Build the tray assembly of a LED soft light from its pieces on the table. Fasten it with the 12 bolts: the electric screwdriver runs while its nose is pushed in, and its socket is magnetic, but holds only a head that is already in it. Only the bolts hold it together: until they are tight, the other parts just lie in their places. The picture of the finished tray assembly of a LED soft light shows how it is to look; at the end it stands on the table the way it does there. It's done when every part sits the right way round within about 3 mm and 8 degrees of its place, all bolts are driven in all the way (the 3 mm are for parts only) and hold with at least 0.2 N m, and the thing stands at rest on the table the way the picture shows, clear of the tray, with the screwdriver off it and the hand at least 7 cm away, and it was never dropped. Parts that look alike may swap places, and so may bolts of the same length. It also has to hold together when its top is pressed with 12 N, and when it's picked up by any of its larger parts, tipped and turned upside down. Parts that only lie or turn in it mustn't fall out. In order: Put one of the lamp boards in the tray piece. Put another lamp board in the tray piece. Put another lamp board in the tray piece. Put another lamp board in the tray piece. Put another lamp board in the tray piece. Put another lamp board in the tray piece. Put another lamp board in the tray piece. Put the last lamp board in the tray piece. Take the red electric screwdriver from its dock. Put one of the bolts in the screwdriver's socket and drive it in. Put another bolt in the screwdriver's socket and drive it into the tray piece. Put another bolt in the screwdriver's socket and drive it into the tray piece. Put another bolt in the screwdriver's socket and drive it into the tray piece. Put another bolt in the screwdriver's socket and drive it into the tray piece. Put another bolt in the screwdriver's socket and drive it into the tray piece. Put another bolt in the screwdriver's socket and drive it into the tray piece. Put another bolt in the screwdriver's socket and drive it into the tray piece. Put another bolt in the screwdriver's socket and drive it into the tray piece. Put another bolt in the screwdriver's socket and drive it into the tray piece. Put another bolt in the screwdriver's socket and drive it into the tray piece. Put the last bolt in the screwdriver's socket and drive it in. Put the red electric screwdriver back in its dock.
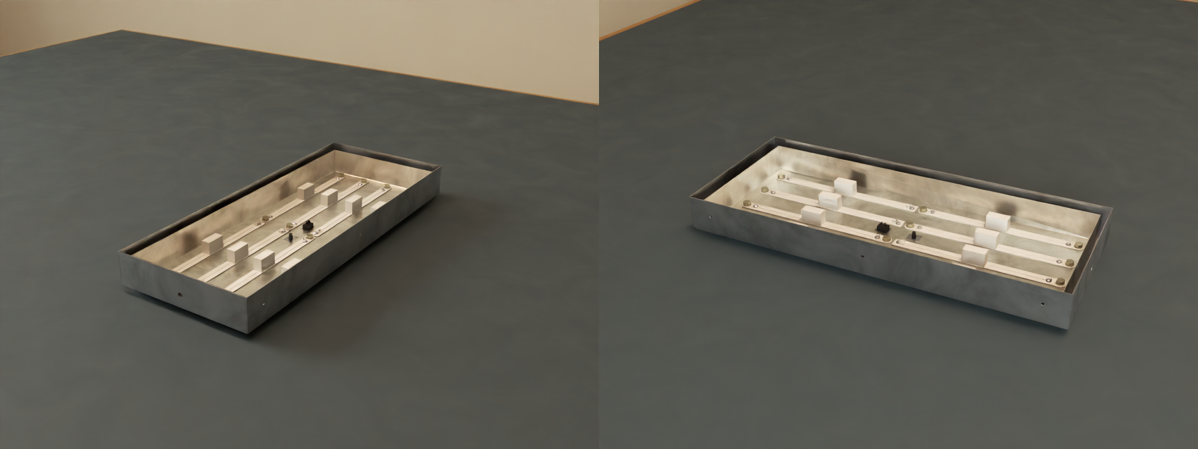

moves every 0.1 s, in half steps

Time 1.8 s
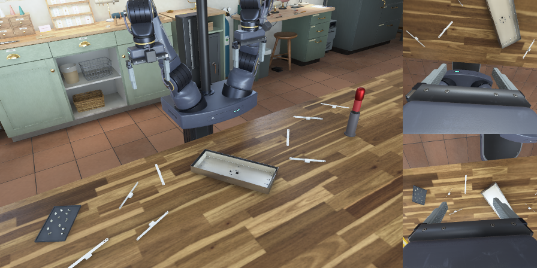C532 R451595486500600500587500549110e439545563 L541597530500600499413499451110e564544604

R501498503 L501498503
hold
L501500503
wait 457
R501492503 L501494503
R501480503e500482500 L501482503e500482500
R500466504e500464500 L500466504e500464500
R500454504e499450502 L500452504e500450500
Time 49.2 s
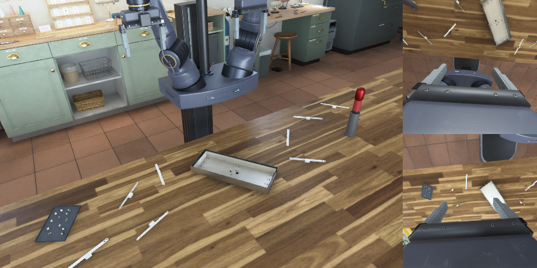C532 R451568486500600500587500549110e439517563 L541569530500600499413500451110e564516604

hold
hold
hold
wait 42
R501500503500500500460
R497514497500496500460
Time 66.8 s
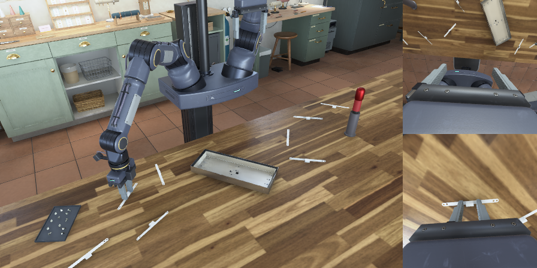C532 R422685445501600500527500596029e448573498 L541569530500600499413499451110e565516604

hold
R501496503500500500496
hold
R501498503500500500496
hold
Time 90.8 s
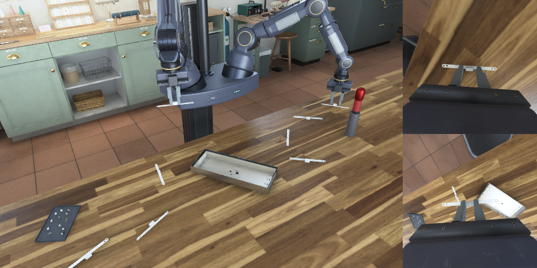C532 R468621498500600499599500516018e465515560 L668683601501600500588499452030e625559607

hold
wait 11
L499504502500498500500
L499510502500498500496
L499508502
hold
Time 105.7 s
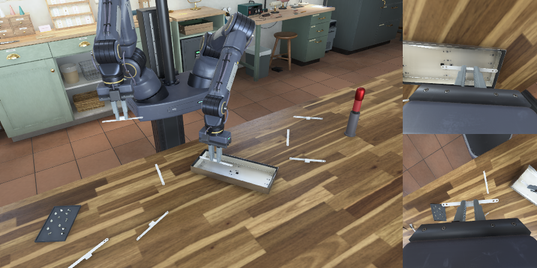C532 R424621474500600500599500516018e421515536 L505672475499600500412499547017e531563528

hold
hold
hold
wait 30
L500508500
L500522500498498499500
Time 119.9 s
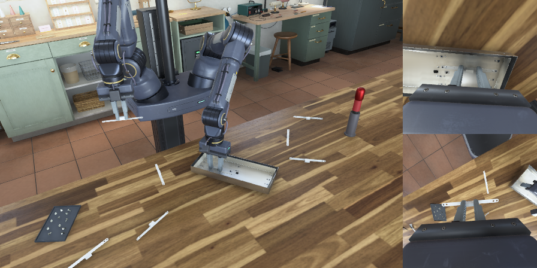C532 R424621474500600500599500516018e421515536 L504682475499600500411499546030e530569525

R519504501500490500500 L501478503
R537510500500478500500 L501458503
R557520497500464500500 L508432507500496500500
R577530492498450499500 L520418521500490500500
R594536493498442499500 L536420538500482500500
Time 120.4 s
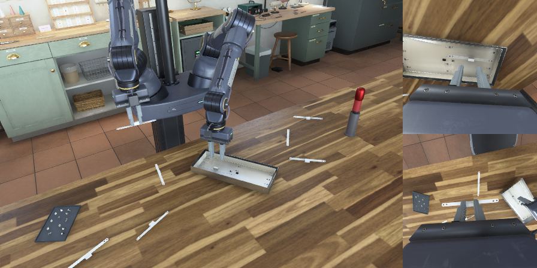C532 R438627472500600500589500546018e428516531 L507667478499600499409499542030e532559530

R600536493498438499500 L549436559500474500500
R602538494500436500500 L558446571500468500500
R600538493501434498500 L562452577500466500500
R602538494499436497500e557528465 L563456578502466501500
R603536496499436497500 L562456577502466501500
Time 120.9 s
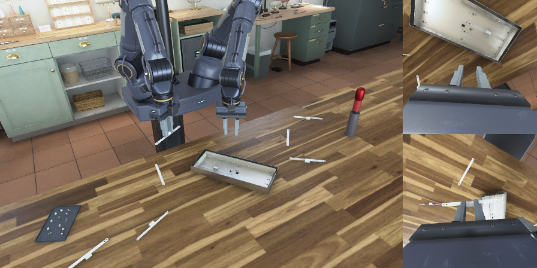C532 R465638470500600500548500588018e443522521 L523654497499600499401499513030e540541547

R604538495498436499500 L563456578502466501500e532454576
R603538492498436499500 L562458577501466498500
R604540495499434497500 L561458574501466498500
R603540496499436497500 L557458573502466501500
R601538496499436497500 L558458575502466501500
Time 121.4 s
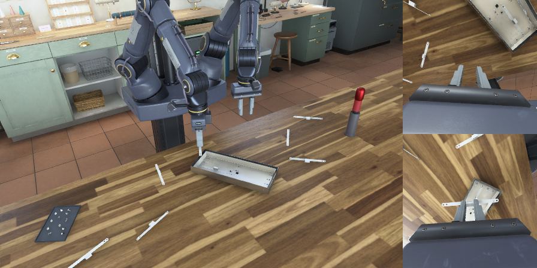C532 R493649468501600500489500599018e458533513 L539642517499600499402499481030e546529569

R601538496498434499500 L562456577500466500500
R597538494498436499500e555560475 L561456574500466500500
R597536490501438498500 L561458574503466499500
R601536491501436498500 L561458574503466499500
R600534493499436497500 L559458573500464500500
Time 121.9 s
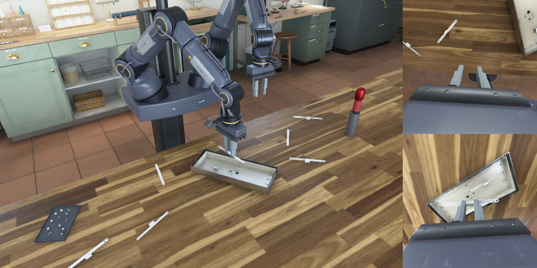C532 R518658466501600501440499580018e471550505 L554632535500600499411499454030e544521592

R594536493498438499500 L561456574500464500500
R583538493498444499500 L561456572502466501500
R558542495499460497500 L558458565503468499500
R535544499499476497500 L550462557501472498500
R517538500 L534474544500480500500
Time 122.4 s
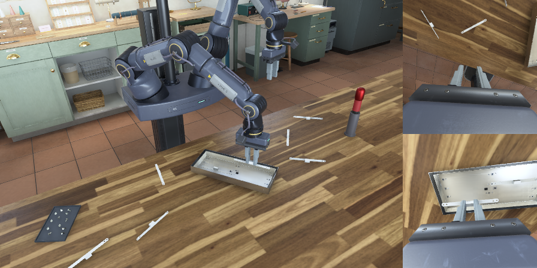C532 R538671465501600501411500546018e481569502 L571621554500600499431499428030e538518609

R504530500500496500500 L520486530500486500500
R499516497 L508494516
L500498504
hold
hold
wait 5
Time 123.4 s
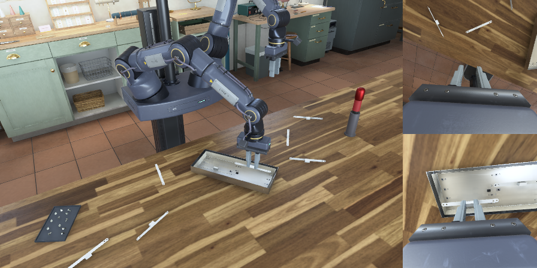C532 R539674465501600501411500545018e483573501 L573620557500600499434499425030e537518611

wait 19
R498506499498500499500
R499518497
R499528497
R499532497
R500526500
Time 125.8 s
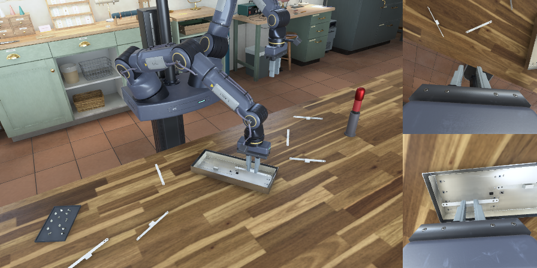C532 R539679464501600501411500545018e484577501 L573620557500600499434499425030e537518611

R499516502
R497506501
R497504501
R497504501
R497504501
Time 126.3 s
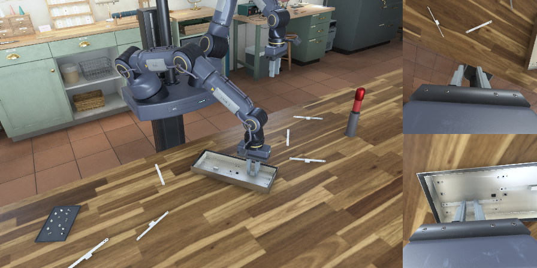C532 R539682464501600501411500545018e484579500 L573620557500600499434499425030e537518611

hold
hold
hold
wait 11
R498500499
R498500499498502499500
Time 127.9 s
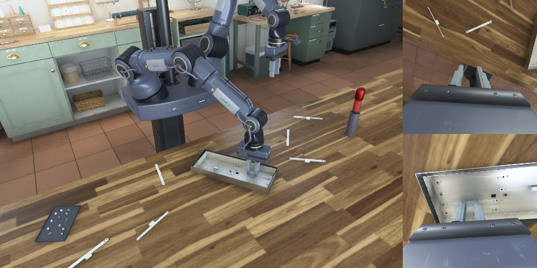C532 R539683464501600501411500545018e484580500 L573620557500600499434499425030e537518611

hold
hold
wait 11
R498496499
hold
R497496501
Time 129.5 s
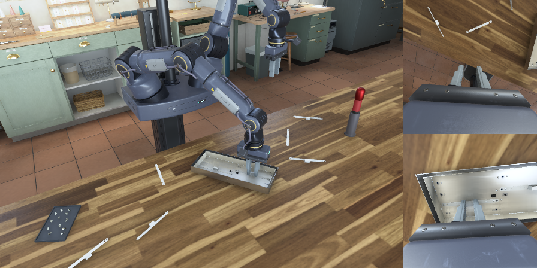C532 R539683464501600500411501546018e484579500 L573620557500600499434499425030e537518611

R497496503500498500500
R495498502
R497502501
R497504501
R495504502
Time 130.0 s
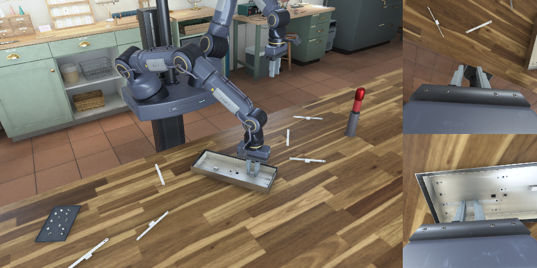C532 R539683465501600500411500546018e484580500 L573620557500600499434499425030e537518611

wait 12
R495500502500500500515
R495500502500500500513
hold
hold
hold
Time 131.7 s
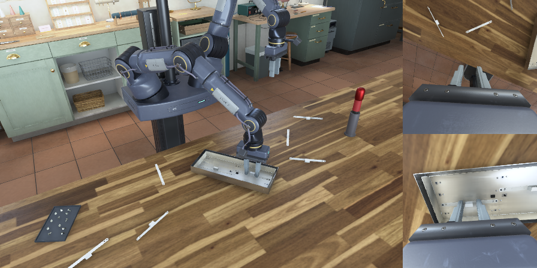C532 R538683465501600500411501546031e484579500 L573620557500600499434499425030e537518611

hold
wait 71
R497496501 L498500499
R498480499e502490505 L500508489500504500500
R498460499 L504516474502512501500
R488430502500508500500 L512528455503520499500
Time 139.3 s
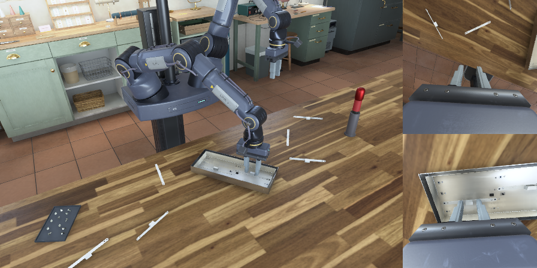C532 R539679464501600500411501546031e484576501 L574622554499600499431499427030e539519608

R472410506500518500500 L519538438503528499500
R445414508500534500500 L521544427502532501500
R418430510500550500500 L522546420504534502500
R402446508502560501500 L523548417502534501500
R396450505502564501500e452422522 L523550412502536501500
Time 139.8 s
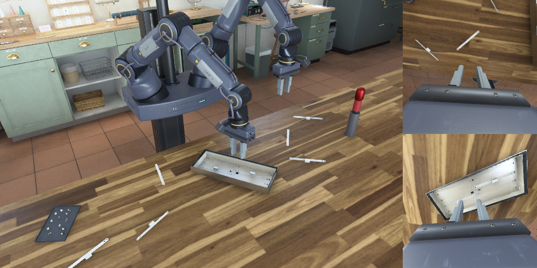C532 R525661466501600499428501570031e473552505 L580633537499600503415500447030e552526586

R396458505502564501500 L521552416503534499500
R394462506500566500500 L522554418503534499500
R393462508500566500500 L523552421502534501500
R396460512502564501500 L524548425502534501500
R398460512501564503500 L525546422502534501500
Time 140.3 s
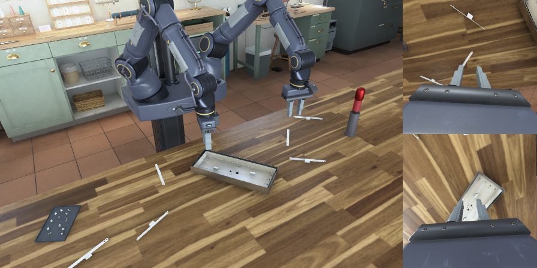C532 R494649468502600500487501599031e459534512 L587648512499600506402500481030e562543565

R399462511501564503500 L525546417503534499500
R396462512502566501500e453460535 L526550415503536499500
R396460512500564500500 L523548421502534501500
R394456511500564500500 L523552427502530501500
R395454509502564501500 L519556438501526498500
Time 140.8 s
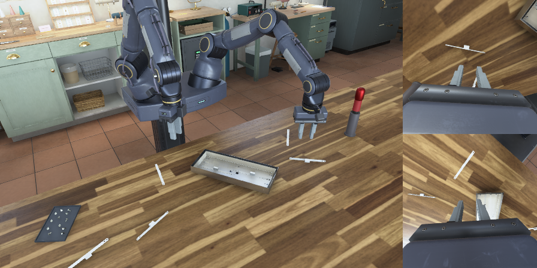C532 R467638471501600499546500589031e444523521 L594662490500600510401499512030e565567547

R397456508501564503500 L508556458501518498500
R399454511501564503500 L505554476498510499500
R397454514501566503500 L504548491498504499500
R396456516499566502500e447480541 L503538499
R402460512499558502500 L501520503
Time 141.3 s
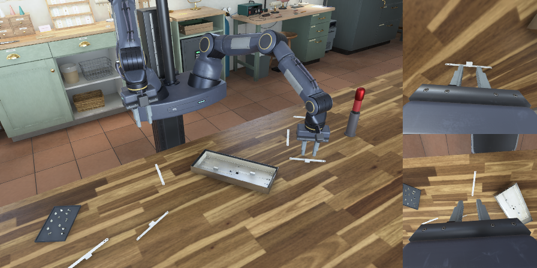C532 R439626474500600499589500546031e428516532 L596676484501600510402499521030e564582541

R410462509500552500500
R431472504502540501500
R456482502501526503500
R478490500e507500505
R493496501499502502500
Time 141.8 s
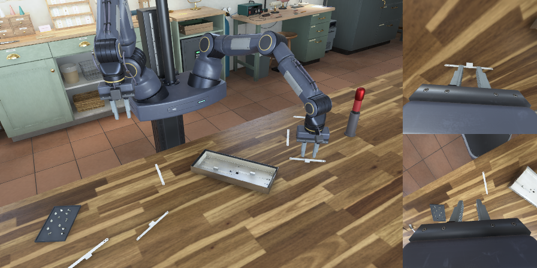C532 R424620475500600500599500516031e419514537 L596677484501600510402499521030e565582540

hold
hold
R499498502500500500500
hold
hold
hold
R499498502
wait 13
L499504502
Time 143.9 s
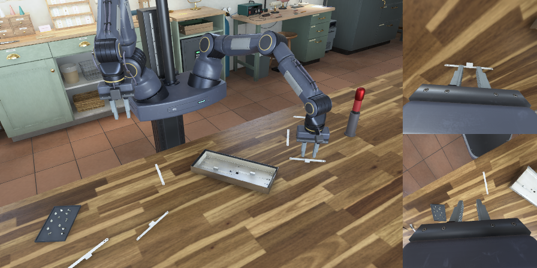C532 R424620475500600500599500516031e419514537 L596677484501600509402499521030e565582541

L500516500
L502524501
L500524500
L498522499
L500518500
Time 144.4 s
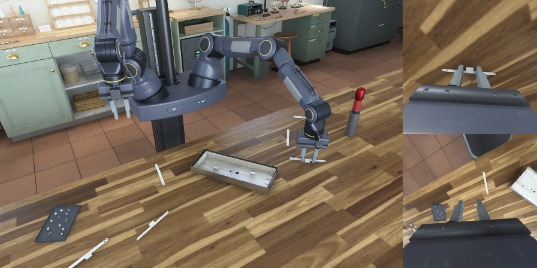C532 R424620475500600500599500516031e419514537 L596683483501600510402499521030e564587539

L502514501
hold
hold
L499498502500500500496
hold
hold
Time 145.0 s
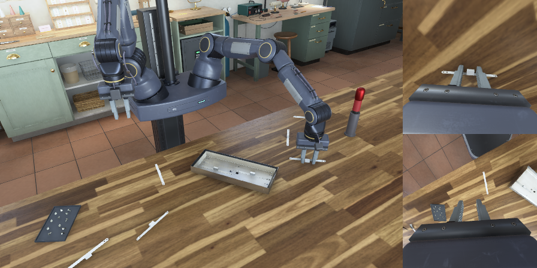C532 R424620475500600500599500516031e419514537 L597685483501600510402499521027e564589539

hold
L497498501500500500496
hold
L499498502500500500496
hold
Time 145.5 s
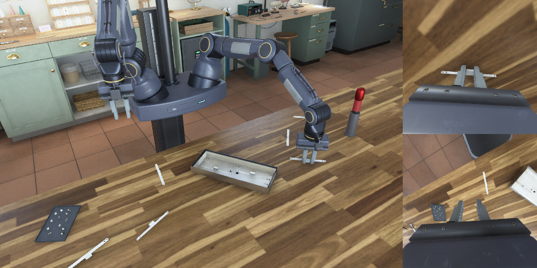C532 R424620475500600500599500516031e419514537 L596685483501600510402499521018e564589539

L498500504500500500496
hold
L499500502500500500496
hold
hold
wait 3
